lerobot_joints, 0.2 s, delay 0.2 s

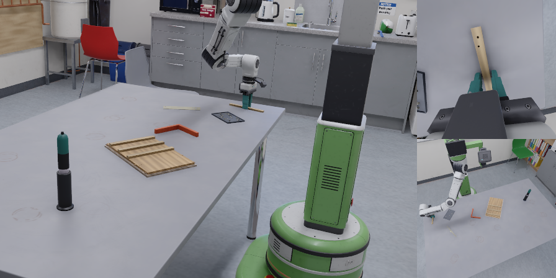R joints 44 42 67 61 -38 -82 -87, 411 -520 14, 0 -1 -100, -19 -98 0, 24. Torso joints 534. Base. Camera -172 1807 682, 30 -89 -34, -94 -34 7
{"j1.pos": 43.6, "j2.pos": 42.4, "j3.pos": 67.1, "j4.pos": 60.8, "j5.pos": -38.5, "j6.pos": -82.4, "j7.pos": -86.9, "grip.pos": 26, "t1.pos": 534.2, "forward.pos": 0.0, "left.pos": 0.0, "turn_left.pos": 0.0}

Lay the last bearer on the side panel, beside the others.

{"j1.pos": 43.6, "j2.pos": 42.4, "j3.pos": 67.1, "j4.pos": 60.7, "j5.pos": -38.5, "j6.pos": -82.3, "j7.pos": -86.9, "grip.pos": 15, "t1.pos": 534.2, "forward.pos": 0.0, "left.pos": 0.0, "turn_left.pos": 0.0}
